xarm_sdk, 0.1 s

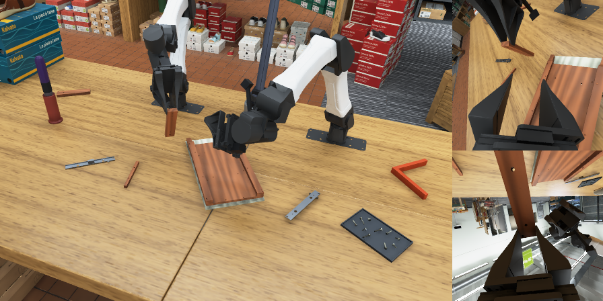R 360 -168 169, 71 60 -38, -66 75 -4, 28. L 373 -30 168, -18 -87 -46, -61 47 -64, 52. Camera 1211 289 725, -77 -26 -59, -34 94 3
right.set_servo_cartesian([360.1, -168.4, 169.5, -174.3, 67.7, -133.5])
right.set_gripper_position(314)
left.set_servo_cartesian([373.5, -30.2, 167.6, -125.5, -38.1, -168.3])
left.set_gripper_position(589)

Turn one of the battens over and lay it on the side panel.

right.set_servo_cartesian([344.6, -145.2, 186.7, -142.0, 72.2, -93.9])
right.set_gripper_position(200)
left.set_servo_cartesian([356.3, -48.4, 182.6, -120.9, -46.0, -173.3])
left.set_gripper_position(555)
